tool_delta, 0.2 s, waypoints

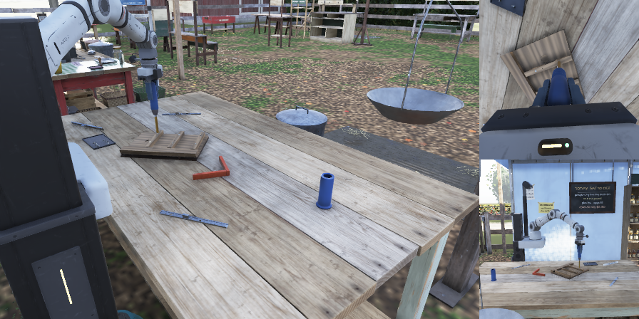R -366 372 1389, 0 100 0, 38 0 92, 32. Base. Camera 578, 0 44 90, 100 0 0

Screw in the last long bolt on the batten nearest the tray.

R500500508500500500468 B500500500
